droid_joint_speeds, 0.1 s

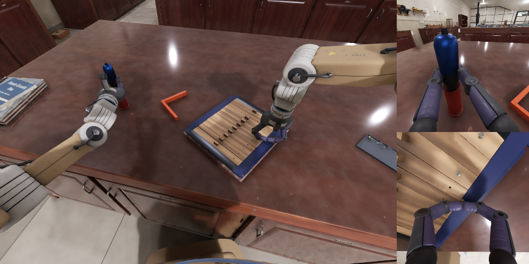R joints 98 31 -118 79 -66 9 -109, 455 -310 23, 0 0 -100, -39 -92 0, 0, tips 0 -9 128, 0 7 127. L joints 53 13 -59 49 22 -16 140, 743 213 144, 99 -6 -9, -6 -100 2, 16, tips 0 -9 150, 0 -42 157. Torso joints 440. Base. Head -8 50. Camera 104 -11 544, 63 -9 -77, -14 -99 0

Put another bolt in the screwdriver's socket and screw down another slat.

[0.00, 0.00, 0.00, 0.00, 0.00, 0.00, 0.00, 1.00, 0.000, 0.014, 0.002, 0.000, -0.014, -0.006, 0.00, 0.00, 0.00, 0.00, 0.00, 0.00, 0.00, 0.99, 0.000, 0.000, 0.000, 0.000, 0.008, -0.010, 0.000, 0.000, 0.000, 0.00, 0.00, 0.00]
